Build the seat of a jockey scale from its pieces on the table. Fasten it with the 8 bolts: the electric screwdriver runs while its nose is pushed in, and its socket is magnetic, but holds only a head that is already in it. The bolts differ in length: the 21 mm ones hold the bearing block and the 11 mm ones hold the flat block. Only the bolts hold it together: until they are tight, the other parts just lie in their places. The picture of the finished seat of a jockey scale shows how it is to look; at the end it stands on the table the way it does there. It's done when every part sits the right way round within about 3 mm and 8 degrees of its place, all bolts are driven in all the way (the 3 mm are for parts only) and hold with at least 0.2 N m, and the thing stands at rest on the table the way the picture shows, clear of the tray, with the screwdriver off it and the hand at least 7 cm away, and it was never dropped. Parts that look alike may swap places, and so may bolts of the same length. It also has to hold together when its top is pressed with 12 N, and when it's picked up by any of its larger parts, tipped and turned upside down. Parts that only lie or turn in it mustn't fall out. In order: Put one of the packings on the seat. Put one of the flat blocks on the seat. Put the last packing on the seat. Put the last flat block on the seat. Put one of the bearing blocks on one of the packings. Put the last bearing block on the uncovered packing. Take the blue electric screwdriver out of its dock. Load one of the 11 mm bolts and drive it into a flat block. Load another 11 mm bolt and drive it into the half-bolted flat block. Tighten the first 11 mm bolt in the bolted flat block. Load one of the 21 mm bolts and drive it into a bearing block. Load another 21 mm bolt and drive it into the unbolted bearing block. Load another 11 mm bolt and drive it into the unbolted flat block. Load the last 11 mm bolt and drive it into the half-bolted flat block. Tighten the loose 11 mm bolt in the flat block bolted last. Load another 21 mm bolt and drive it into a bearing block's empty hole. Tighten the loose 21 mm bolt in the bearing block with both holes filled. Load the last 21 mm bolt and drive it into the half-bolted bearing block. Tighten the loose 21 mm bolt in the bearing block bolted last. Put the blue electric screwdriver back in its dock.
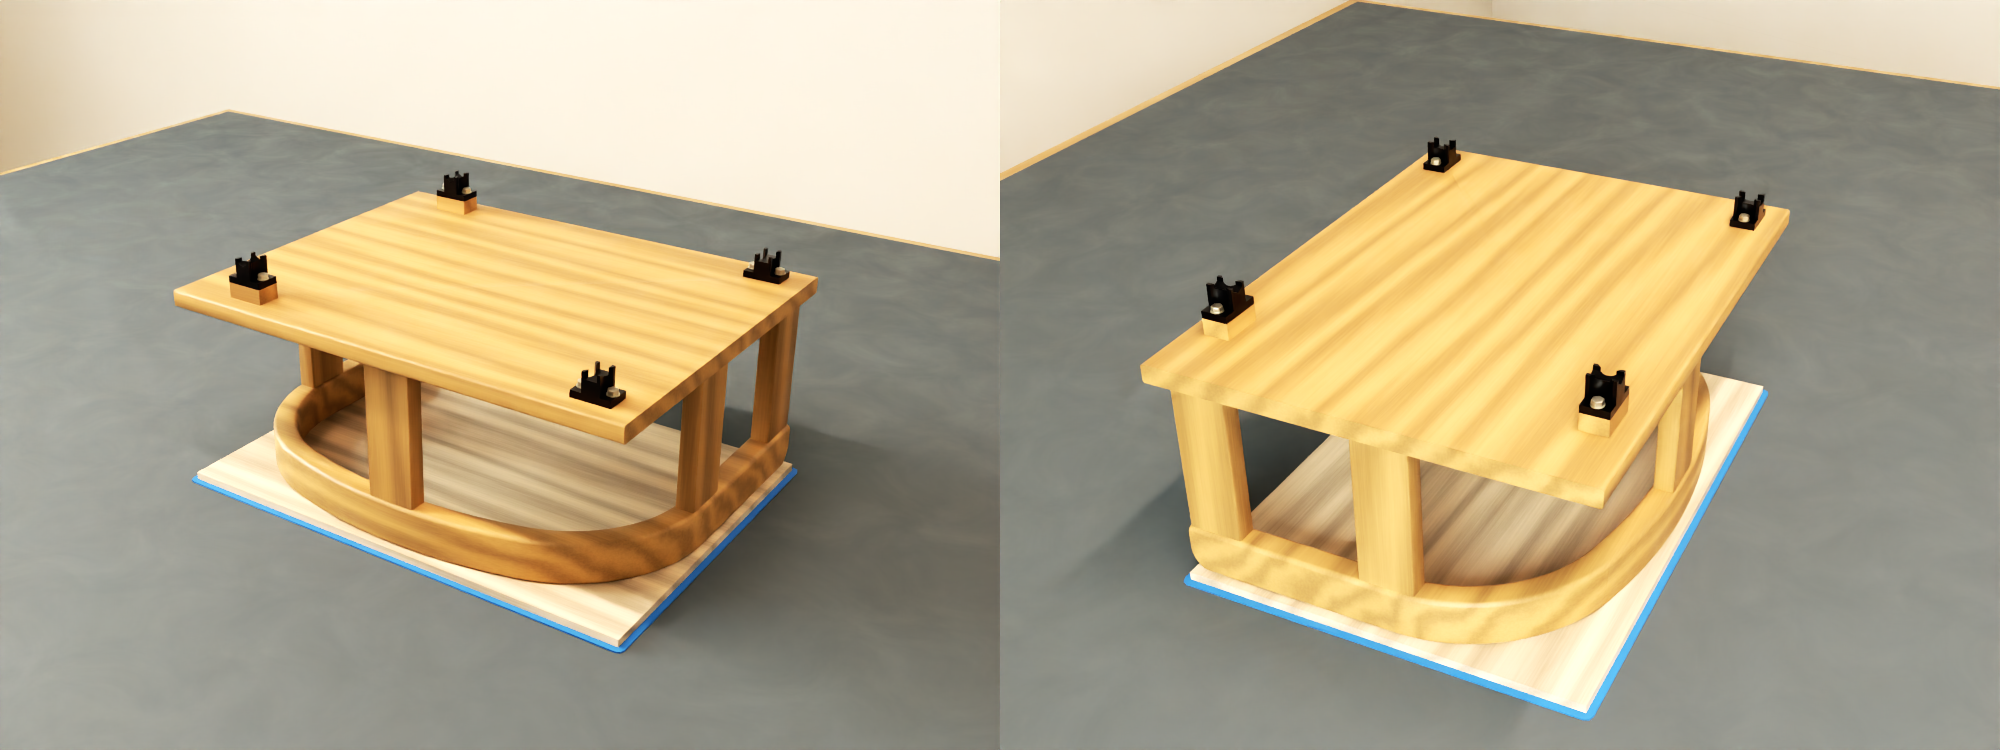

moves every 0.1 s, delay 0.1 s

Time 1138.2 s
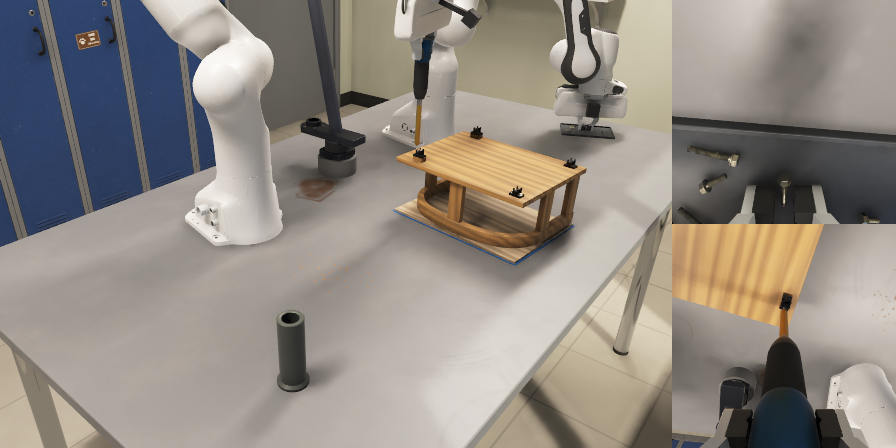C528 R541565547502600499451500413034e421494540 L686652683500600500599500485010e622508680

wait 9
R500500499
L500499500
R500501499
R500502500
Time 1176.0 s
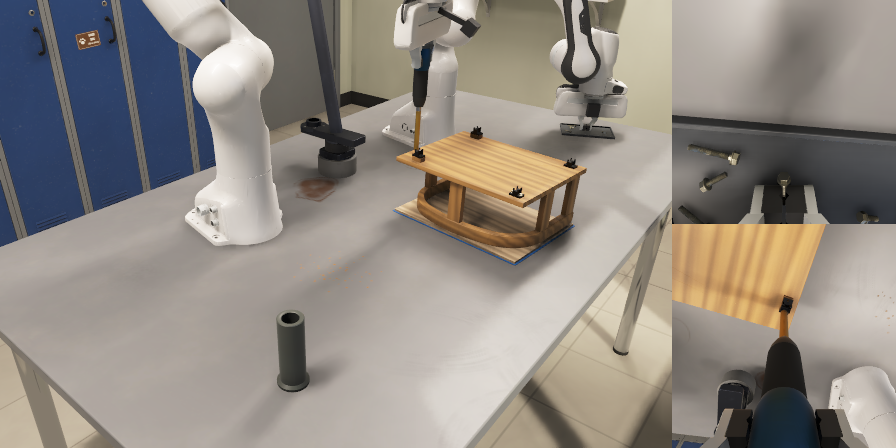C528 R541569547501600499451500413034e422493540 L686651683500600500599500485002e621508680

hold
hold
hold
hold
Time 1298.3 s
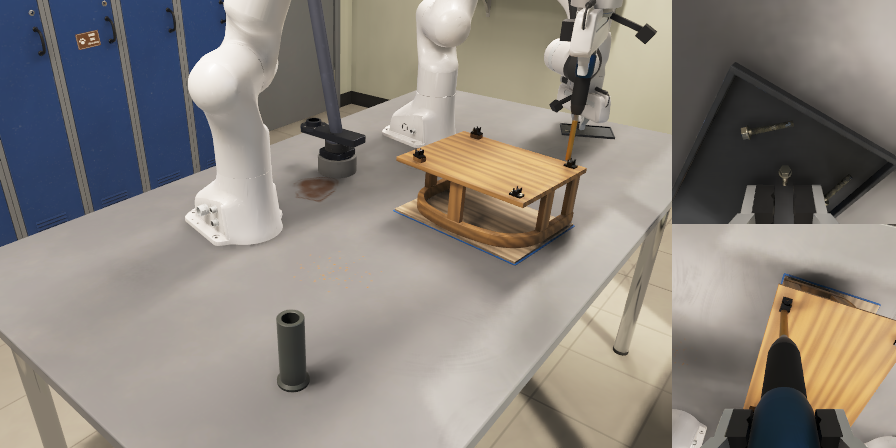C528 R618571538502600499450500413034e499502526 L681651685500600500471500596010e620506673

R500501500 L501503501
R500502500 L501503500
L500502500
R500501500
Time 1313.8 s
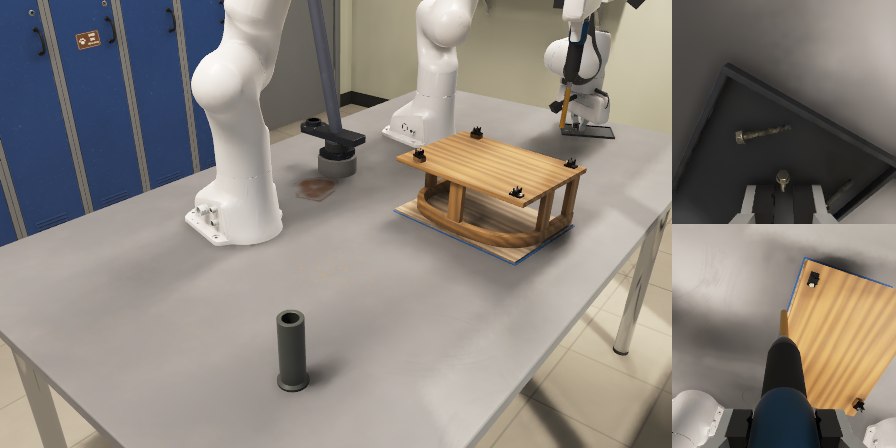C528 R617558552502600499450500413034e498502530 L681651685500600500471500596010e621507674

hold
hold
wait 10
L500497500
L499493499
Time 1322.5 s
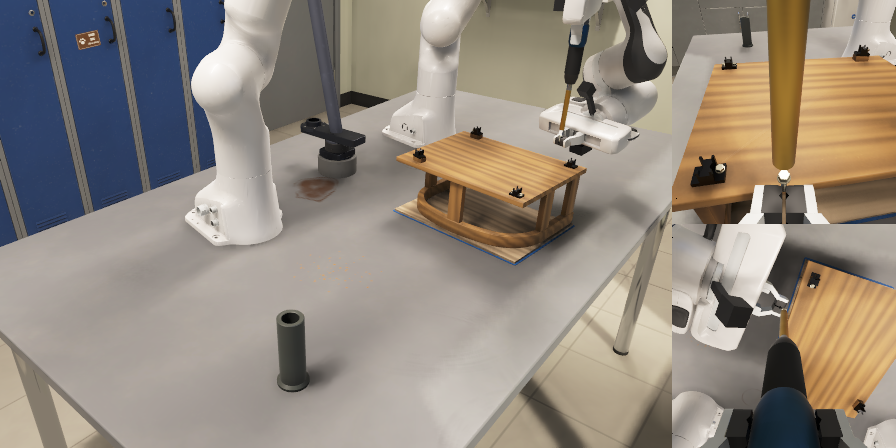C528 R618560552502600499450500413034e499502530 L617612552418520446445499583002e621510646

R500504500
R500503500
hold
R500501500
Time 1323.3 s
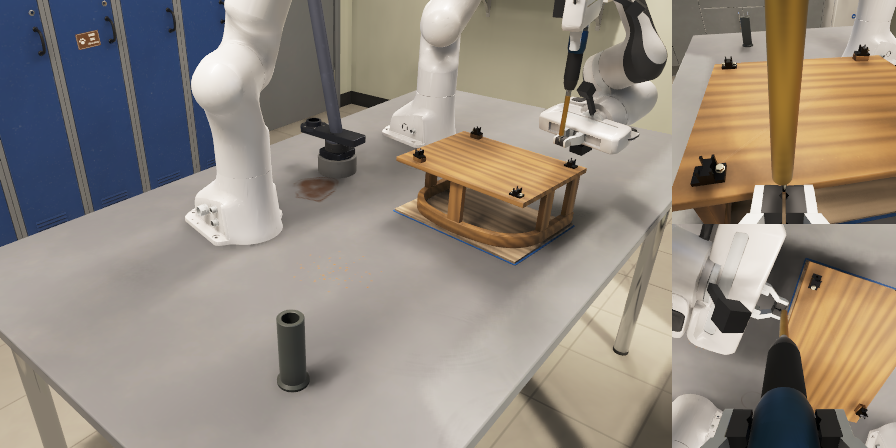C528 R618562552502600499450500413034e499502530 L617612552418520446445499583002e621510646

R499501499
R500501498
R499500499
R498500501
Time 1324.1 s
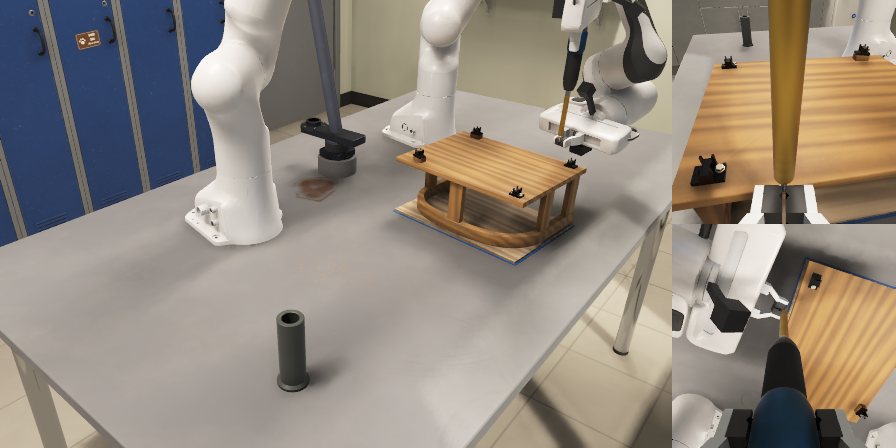C528 R617562552502600499450500413034e499502530 L617612552418520446445499583002e621510646

hold
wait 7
R500501500
R500502499
R500504499
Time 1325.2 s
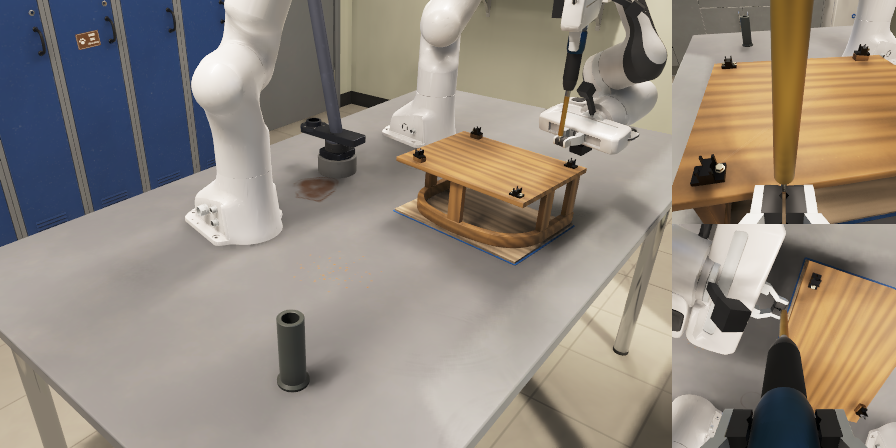C528 R617562553502600498450499413034e499502530 L617612552418520446445499583002e621510646

R500506499
R500507500 L500499500499500501500
R500507500 L500499499498500502500
R501507500 L500499499497500504500
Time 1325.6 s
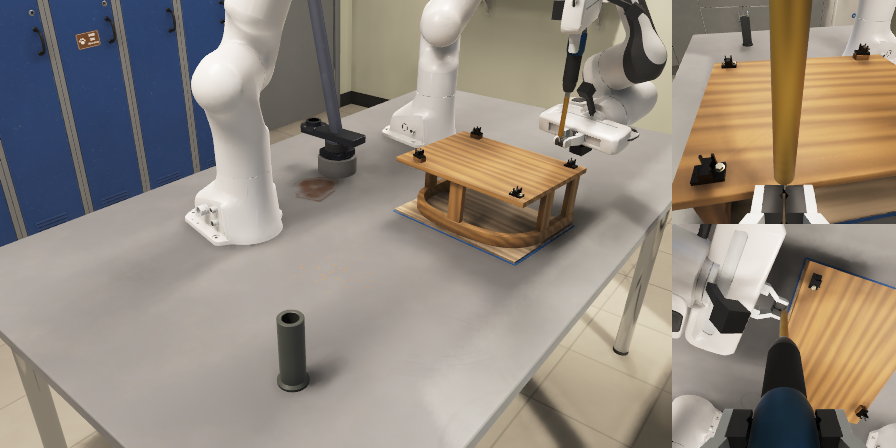C528 R617563552502600499450500413034e499502530 L617612552418519446445499583002e621510646

L500498499495500507500
L499499500494500508500
R500503501 L499499500494499508500
L499498500495499507500
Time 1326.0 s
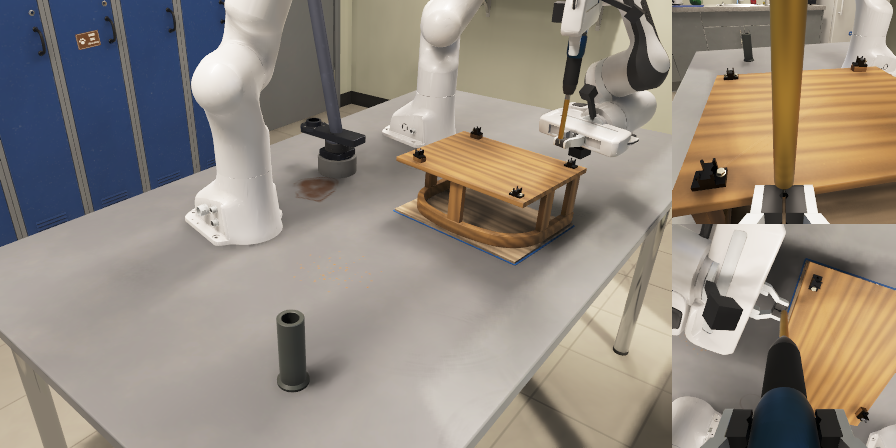C528 R618564552502600498450499413034e499503530 L617613552417510445445500584002e625514647

R500503500 L500498500496500505500
R500501500 L500498499498500503500
R500500499
R499499500
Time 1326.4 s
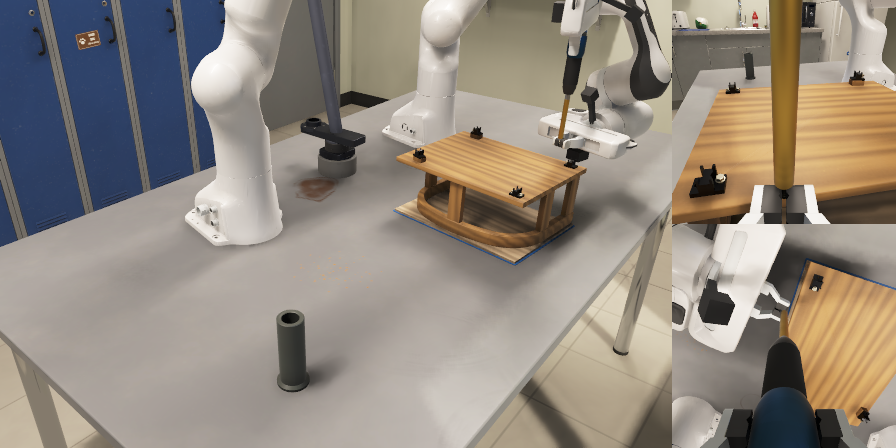C528 R618564552502600498450500413034e499502530 L617612552417501445445500583002e628517647

R499499500
hold
R500500500
hold
hold
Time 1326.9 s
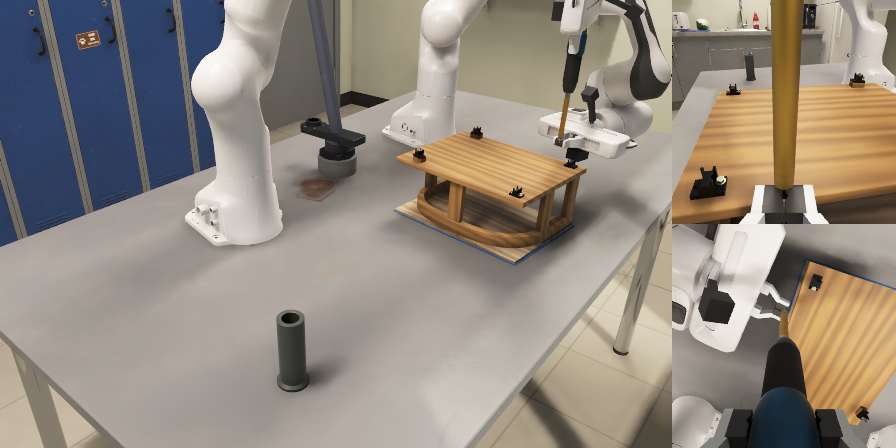C528 R617564552502600498450500413034e499502530 L617612552417500444444500583001e628517647

hold
hold
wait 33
L500500500500500500514
L500500500500500500513
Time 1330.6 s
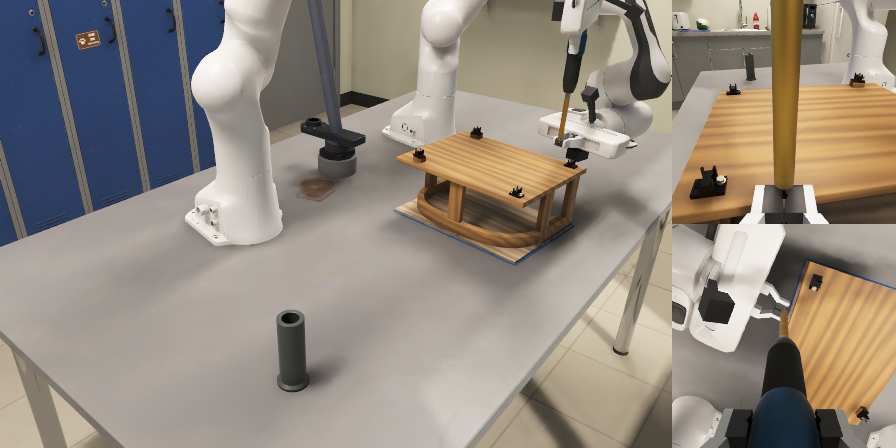C528 R617564552502600498450500413034e499502530 L617612552417500444444500583001e628517647

hold
hold
hold
R500498500 L501500501
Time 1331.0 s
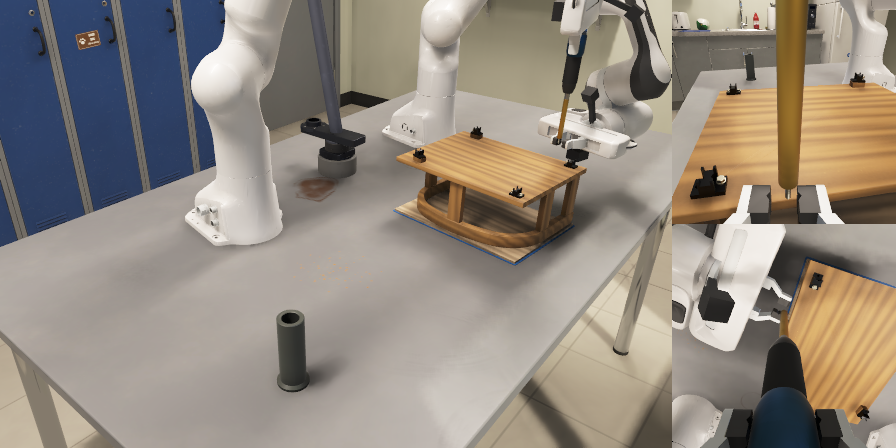C528 R617564552502600499450500413034e499502530 L617612552417500444444500583014e628517647

R500496500 L503501502
R501495496 L507501505
R502495491 L512501509
R504497482 L517502516497500496500
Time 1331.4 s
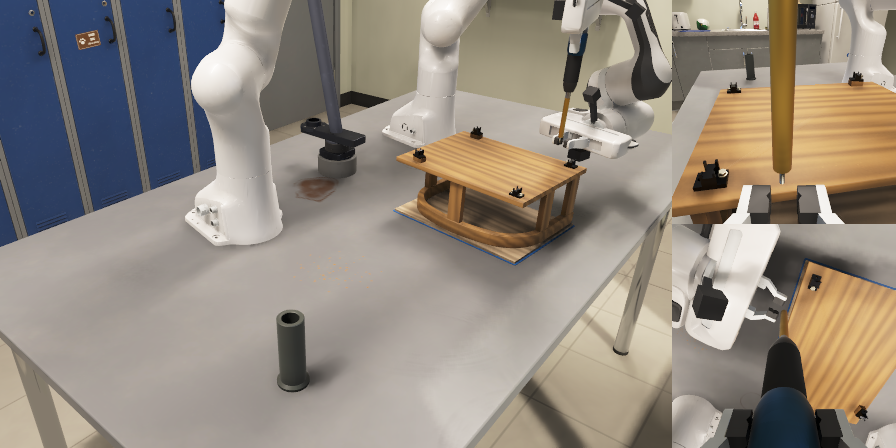C528 R618563551502600498450500413034e499502530 L619612553417500444444500583014e629517648

R505499474 L520503523493501490500
R506502470 L521505530488501483500
R505503471 L520507536483502476500
R504504478 L519510541480504471500
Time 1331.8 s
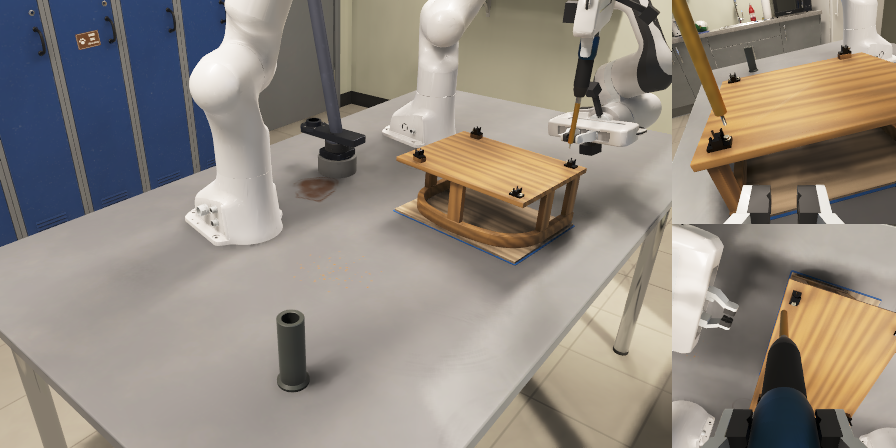C528 R620563541502600499450500413034e499503527 L627614563417508444447521582014e628516652

R503503485 L517510543478507468500e488484518
R502502493 L516511545478509466500
L516511545478511466486
L516511545478513467500
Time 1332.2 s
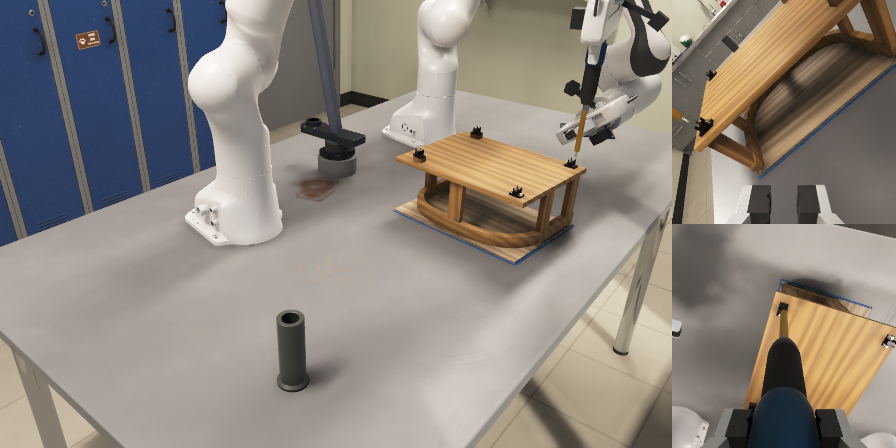C528 R621565535502600499450500413034e500504525 L635618582420528447476566571014e624509659

L517511545479515467500
L517511545480517468500
L517511544481518468500
L517511544482520469500
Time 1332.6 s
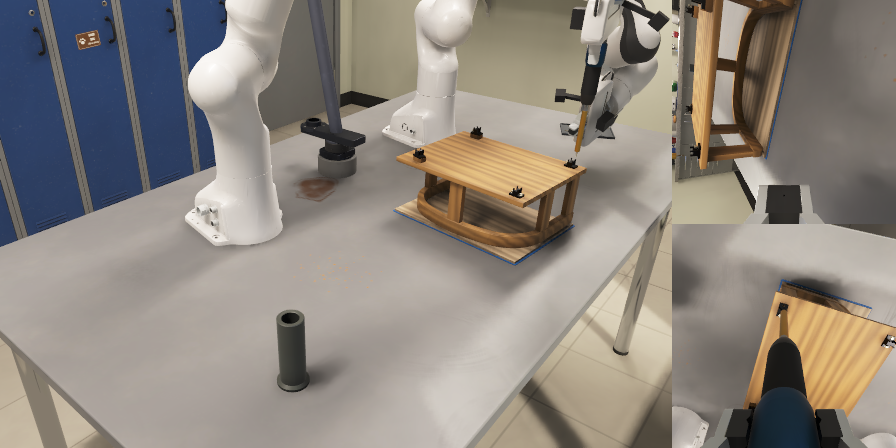C528 R621565535502600499450500413034e500504525 L642623601427548451526585545000e617504664

L518511545483522469500
L517511545484524470500
L517510545485526471500
L517510544486527472500
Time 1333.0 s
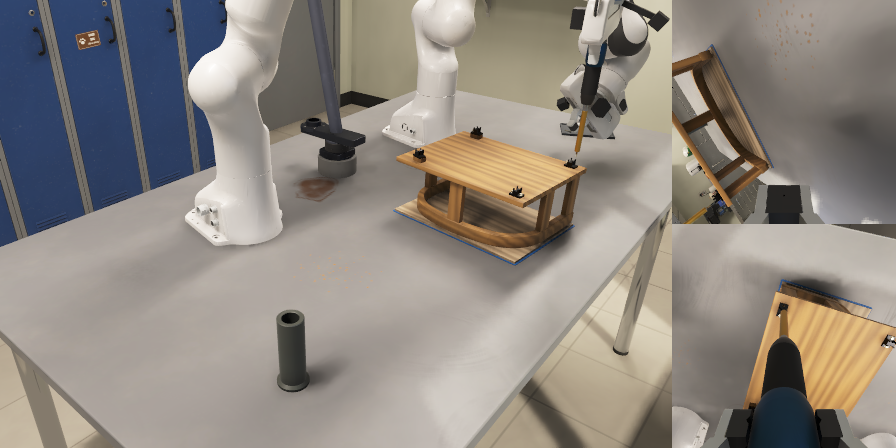C528 R621565535502600499450500413034e500504525 L649628619438566458571570506000e612500668

L517511545488528473500
L517511545489530474500
L518510545490531474500
L518510545492532475500e495498512
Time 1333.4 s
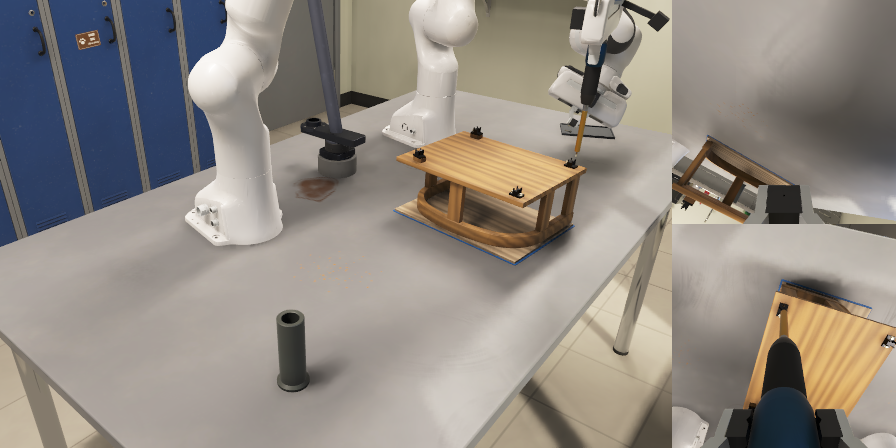C528 R621565535502600499450500413034e500504525 L657632638451581467585535461000e608498671

L518511546493534476500
L517511546495535478500
L517511546496535479500
L517510545498536480500
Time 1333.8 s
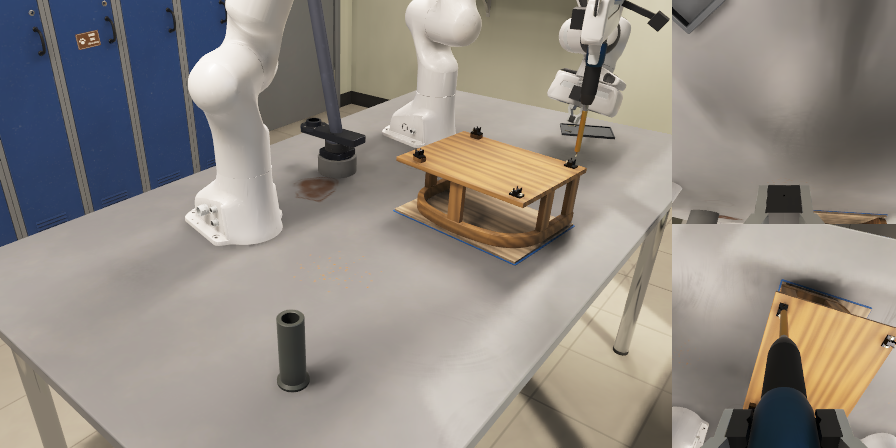C528 R621565535502600499450500413034e500504525 L664636658467592478560503420000e607498676

L517511545499537481500
L517510545501537482500
L517511546502537483500
L517510542504535484500
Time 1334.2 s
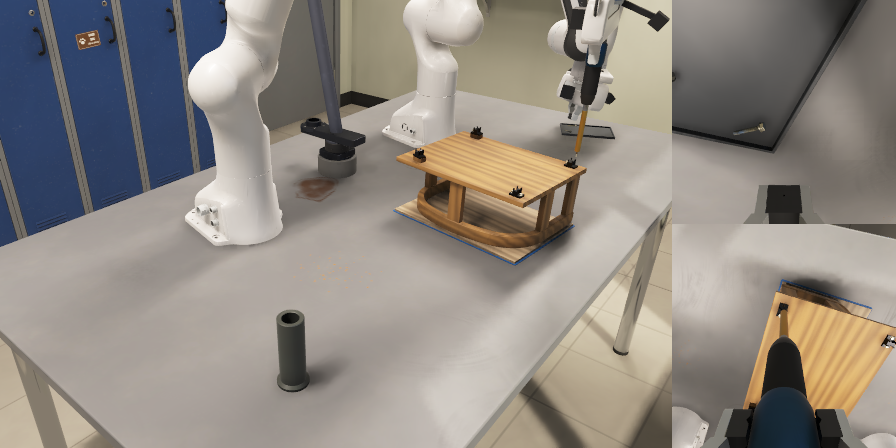C528 R621565535502600499450500413034e500504525 L672641677484598490509491401000e608499682

L516509538505532487500
L512506529504524491500
L508504519503515494500
L504503509502508496500
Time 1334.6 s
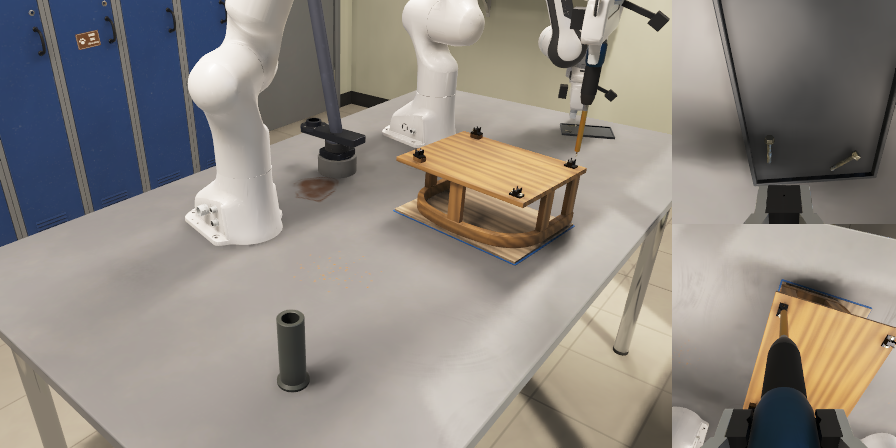C528 R621564535502600499450500413034e500504525 L678644691497600499466498406000e610502689

hold
L500500501
hold
hold
hold
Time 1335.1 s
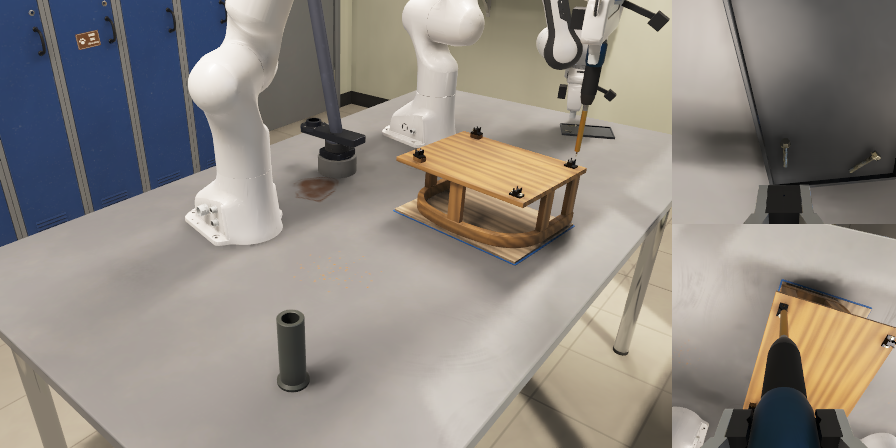C528 R621565535502600499450500413034e500504525 L678644693500600500462500408000e610503690

hold
hold
hold
hold
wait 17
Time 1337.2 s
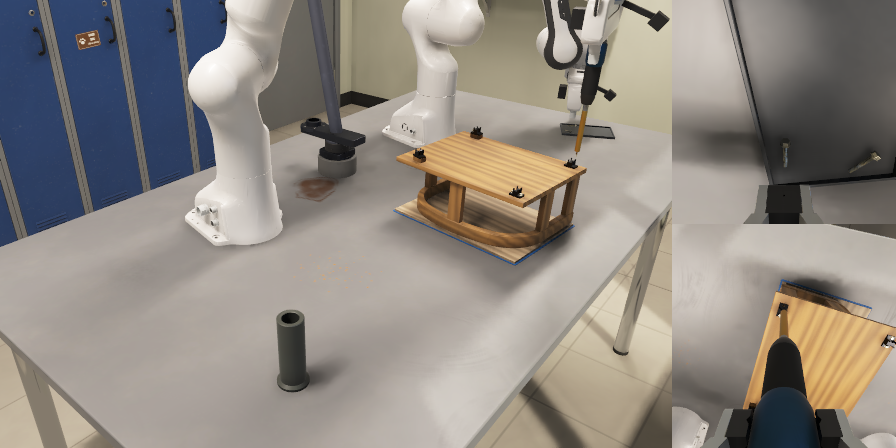C528 R621565535502600499450500413034e500504525 L678644693500600500462500408000e610503690

hold
hold
hold
hold
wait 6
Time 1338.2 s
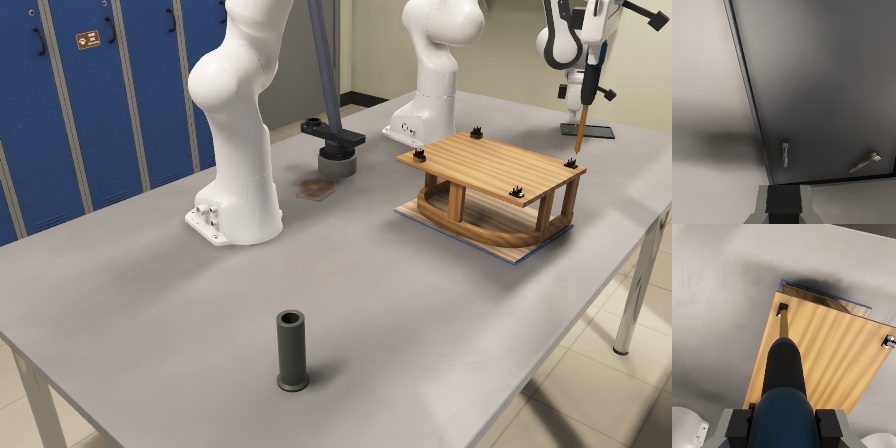C528 R621565535502600499450500413034e500504525 L678644693500600500462500408000e610503690

hold
hold
hold
hold
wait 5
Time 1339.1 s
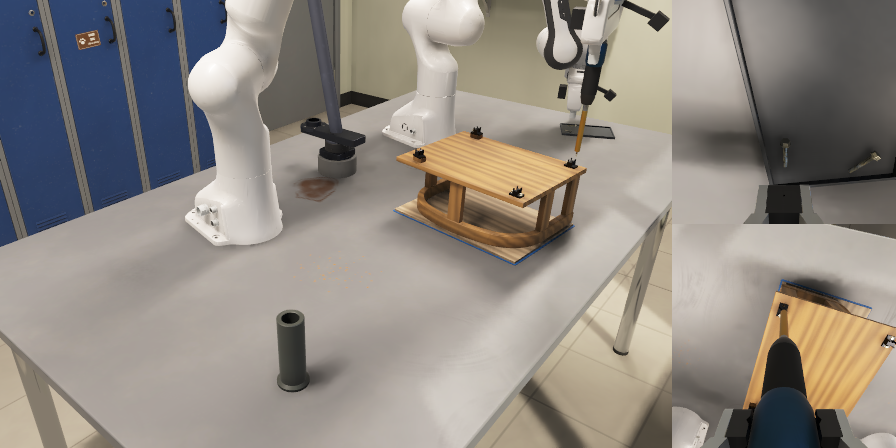C528 R621565535502600499450500413034e500504525 L678644693500600500462500408000e610503690

hold
hold
hold
hold
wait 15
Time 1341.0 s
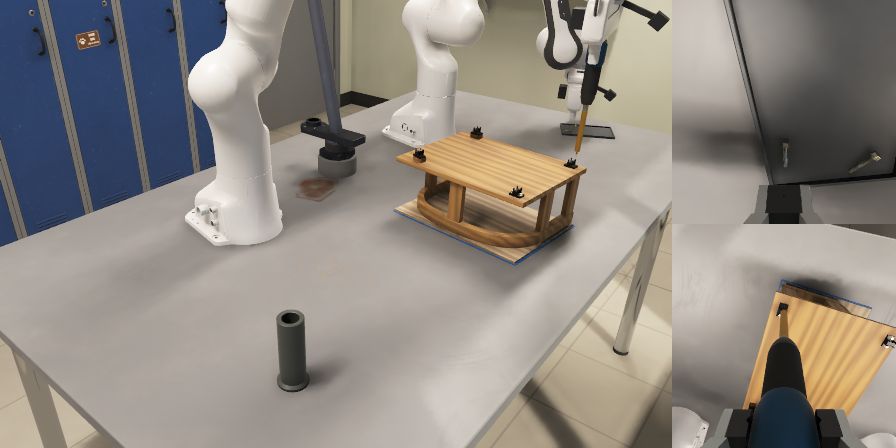C528 R621565535502600499450500413034e500504525 L678644693500600500462500408000e610503690

hold
R500502500 L502501499
R500505500 L503503499
R500507500 L506506499
R501507500 L507509500
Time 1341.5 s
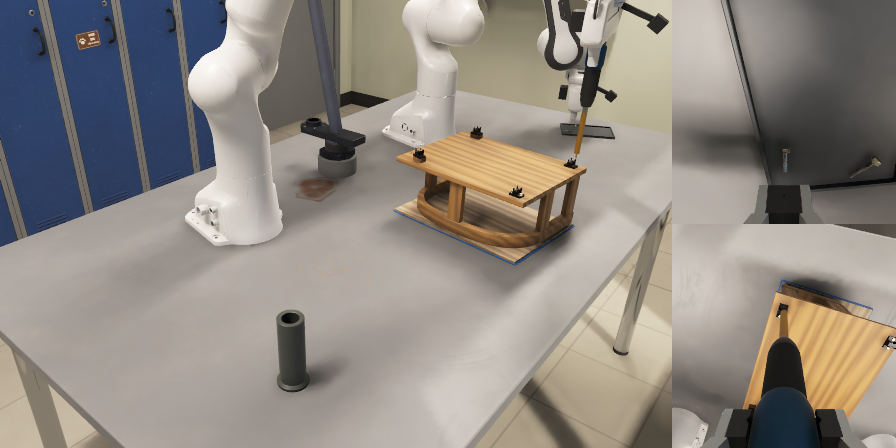C528 R621566535502600499450500413034e500504525 L679645693500600500462500408000e611503690

R501505500 L506509500
R500503500 L504507500
R500501500 L503506499
R500501500 L501506499
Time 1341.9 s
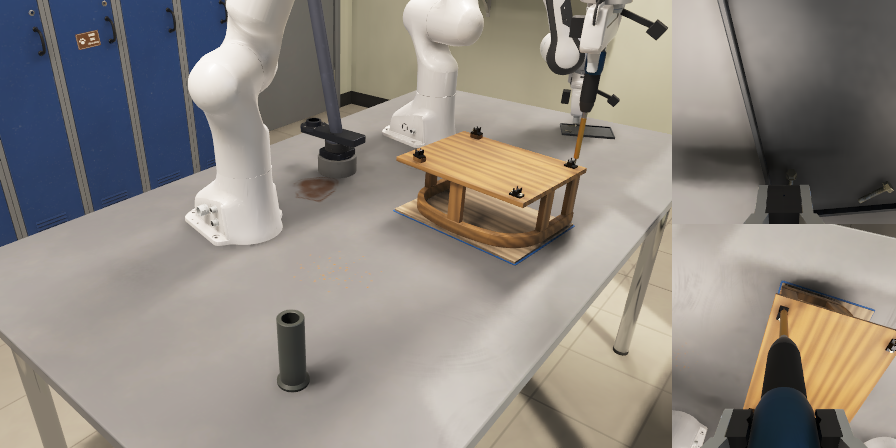C528 R621568535502600499450500413034e501504525 L682648692500600500462500408000e614506691

R500502500 L500505500
R500502500 L500503500
R500502500
R500502500 L499501499
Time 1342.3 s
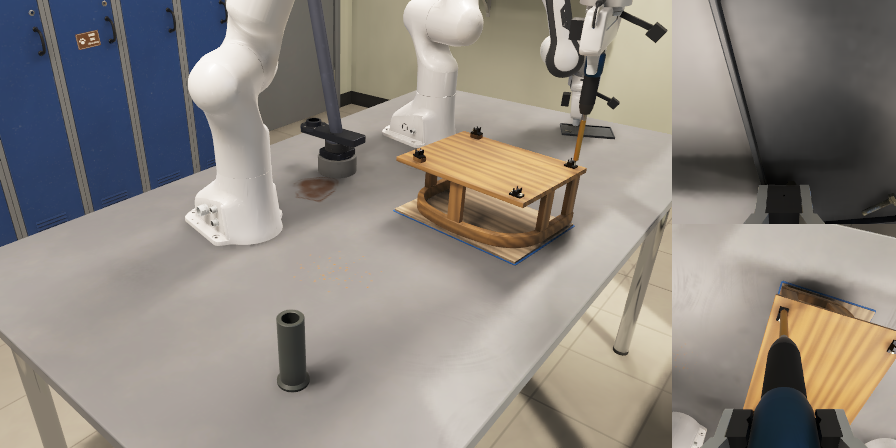C528 R621569535502600499450500413034e501504525 L682650692500600500462500408000e616507691

R500502500 L499501496
R500501500 L499501493
L498501491
R500500500 L497501492500500500514
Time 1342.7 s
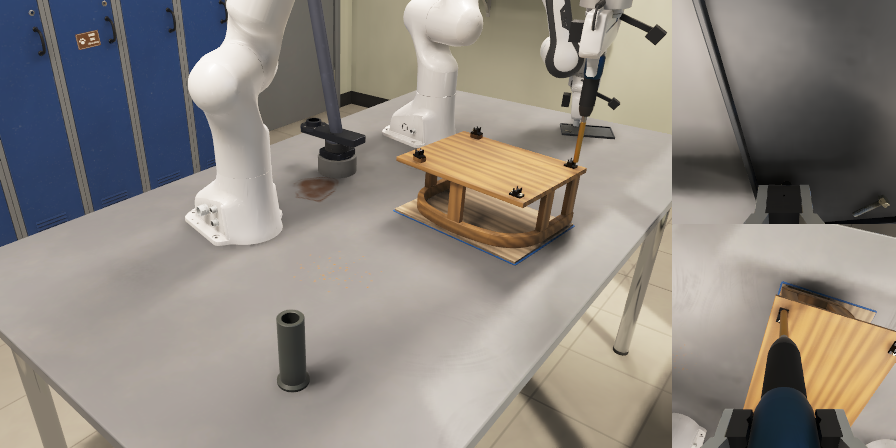C528 R621570535502600499450500413034e501504525 L681650690500600500462500407000e616507691

L497498493500500500510
L498495496
L497491501
L494488505
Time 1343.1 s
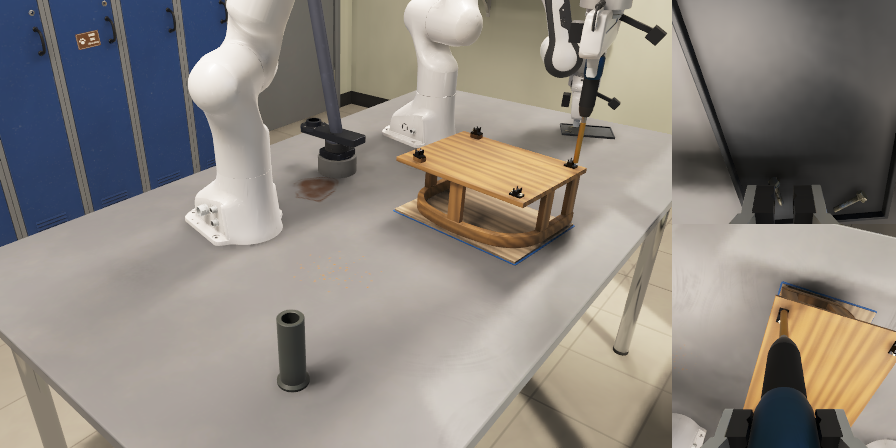C528 R621571535502600499450500413034e501504525 L680649688500600500462500407010e615506689

L493489506
L495493504
L497497502
hold
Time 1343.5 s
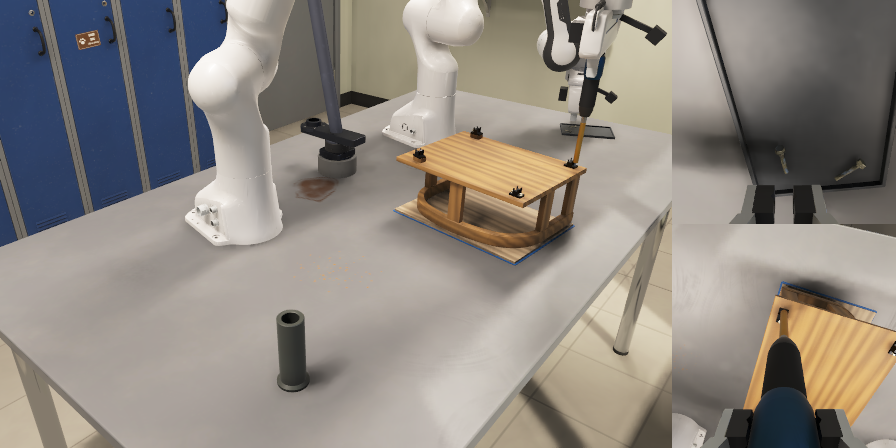C528 R621571535502600499450500413034e501504525 L678645690500600500462500408010e611503689

hold
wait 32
L500502500500498500500
L500504499500495500500
L499508500500491500500
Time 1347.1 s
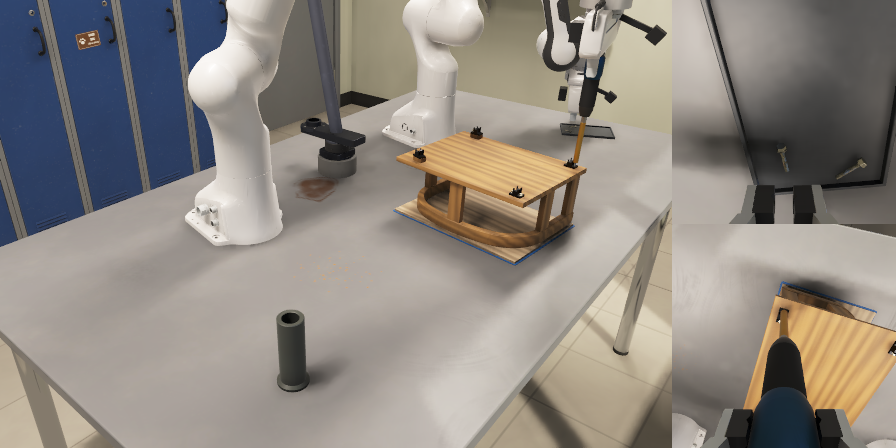C528 R621571535502600499450500413034e501504525 L678645690500600500464500407010e611503689

R500500500 L499511501500488500500
R500501500 L499512500500489500500
R500502500 L499509500500493500500
L500506500500497500500
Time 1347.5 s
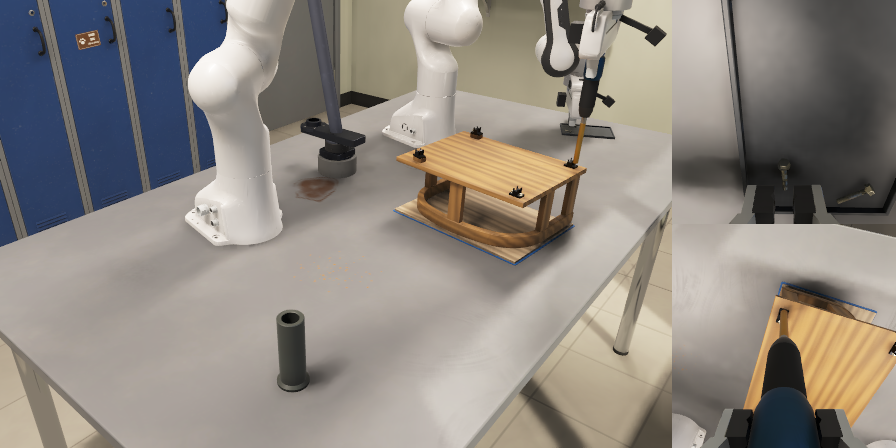C528 R621571535502600499450500413034e501504525 L677650690500600500478500402010e614505689

R500501500 L500505500
L500504499
L500503500
hold
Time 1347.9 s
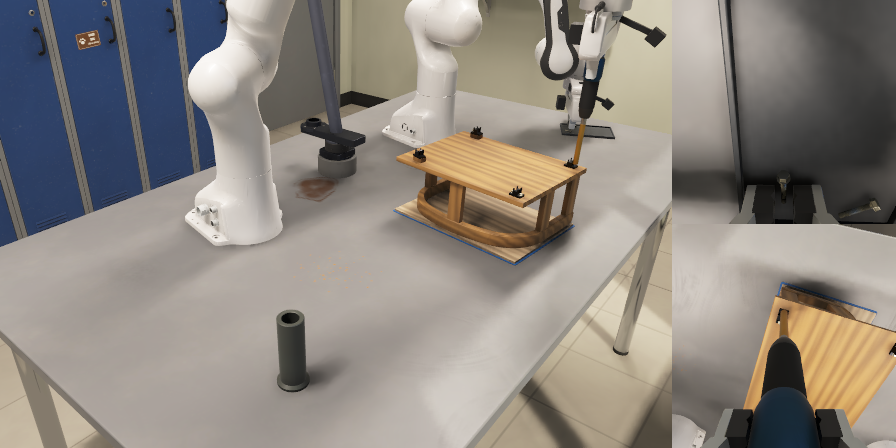C528 R621571535502600498450500413034e501504525 L677652690500600500480500402010e616507689

hold
L500501500
hold
hold
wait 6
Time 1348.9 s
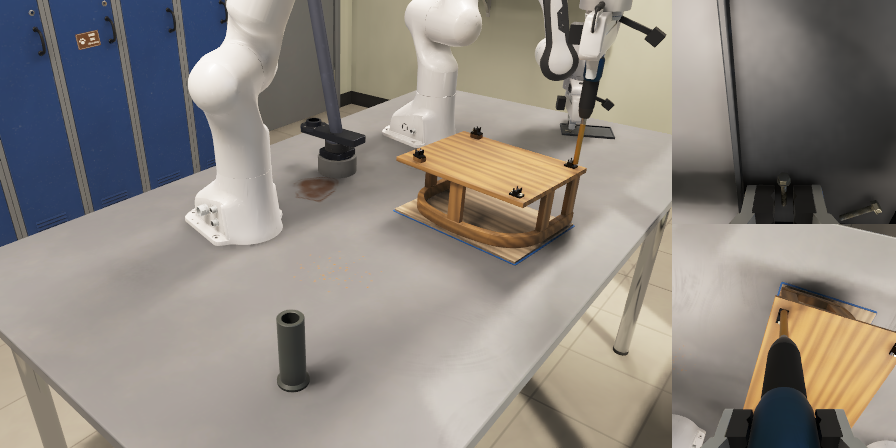C528 R621571535502600498450500413034e501504525 L677652690500600500480500402010e617507689

hold
R500502500
R500503500 L500500500
R500504500
R500504500
hold
